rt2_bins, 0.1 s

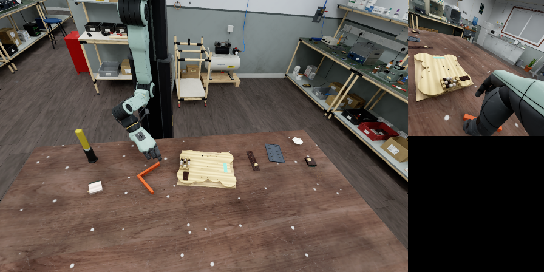R 459 132 855, -11 24 -96, 79 61 6, 42, tips 20 14 149, 20 98 150, 8 52 90, -14 48 80. Base. Camera 1088 327 1592, -73 5 -68, -2 100 9

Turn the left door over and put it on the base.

0 134 117 128 129 128 113 161 128 128 128 128 128 128 128 128 128 128 128 128 128 128 128
